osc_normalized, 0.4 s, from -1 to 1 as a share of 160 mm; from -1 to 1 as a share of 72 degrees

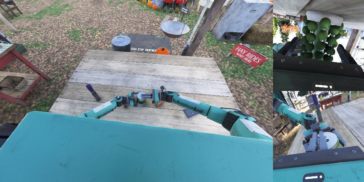R 484 -2 140, -2 99 -11, 100 1 -10, 6. L 497 3 71, 34 -92 -18, 94 35 0, 110. Base. Camera 123 8 790, 52 7 -85, 12 -99 0

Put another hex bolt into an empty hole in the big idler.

[0.022, 0.003, 0.003, 0.000, 0.000, 0.000, 1.00, 0.000, 0.000, 0.000, 0.000, 0.000, 0.000, -1.00, 0.000, 0.000, 0.000]
